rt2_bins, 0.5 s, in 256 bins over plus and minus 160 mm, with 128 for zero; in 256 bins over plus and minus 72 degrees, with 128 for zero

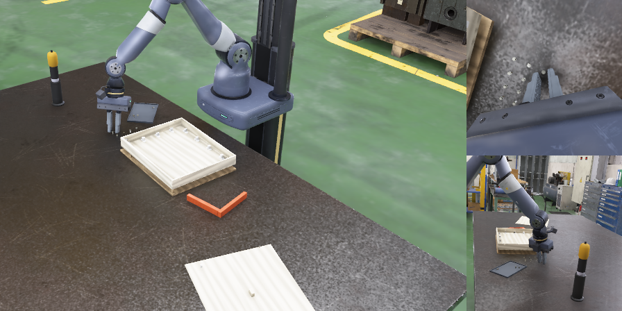R 560 -82 16, 22 19 -96, 65 -76 0, 16. Base. Camera 1513 1477 1062, -60 -59 -54, -73 68 5

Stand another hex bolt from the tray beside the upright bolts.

0 125 126 141 128 128 125 208 128 128 128
